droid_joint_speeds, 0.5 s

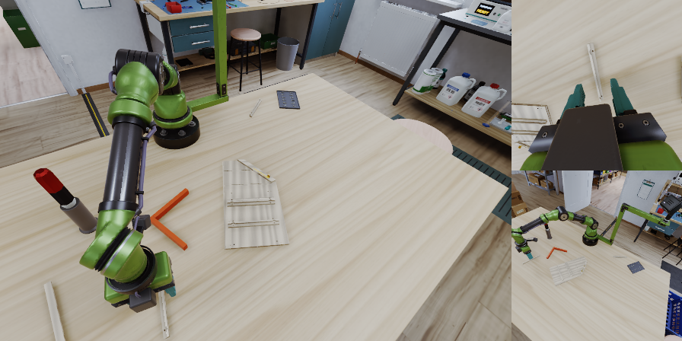R joints 23 56 -8 56 -16 81 -39, 508 -258 62, 0 1 -100, -25 -97 -1, 50. Camera 703 -203 584, -50 44 -74, 59 80 8

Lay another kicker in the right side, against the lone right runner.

[0.00, 0.06, 0.02, 0.06, 0.05, -0.15, 0.06, 0.84]
